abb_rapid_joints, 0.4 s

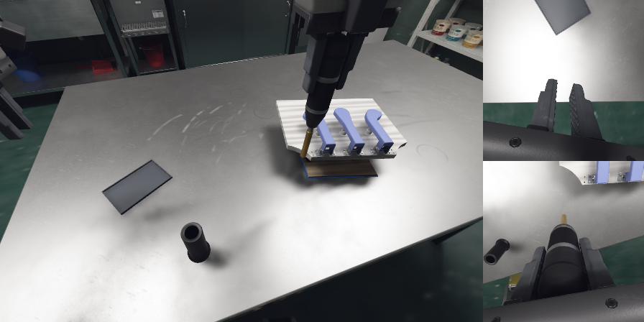R joints 114 39 -89 100 112 -102 56, 412 -150 1067, 0 -1 -100, 14 -99 1, 37. L joints 82 64 -61 99 90 -112 124, 429 350 994, 0 0 -100, -100 -1 0, 16. Torso joints 355. Base. Head -4 48. Camera 119 -6 1226, 67 -5 -74, -7 -100 0
T_ROB_R: MoveAbsJ [114.0,38.7,-88.9,100.5,111.5,-102.2,56.2], vmax, fine, tool0;
T_ROB_R: g_MoveTo 36.6;
T_ROB_L: MoveAbsJ [81.7,63.9,-61.2,98.6,89.7,-111.7,124.0], vmax, fine, tool0;
T_ROB_L: g_MoveTo 16.0;
Set_torso [354.7];
Set_base [0.0,0.0,0.0];
Set_head [-4.1,48.0];

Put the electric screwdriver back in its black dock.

T_ROB_R: MoveAbsJ [115.2,26.3,-86.6,105.1,115.6,-97.7,64.8], vmax, fine, tool0;
T_ROB_R: g_MoveTo 26.6;
T_ROB_L: MoveAbsJ [81.9,63.9,-61.0,98.5,89.8,-112.0,124.1], vmax, fine, tool0;
Set_torso [352.8];
Set_base [-0.1,0.0,0.0];
Set_head [-4.2,48.0];
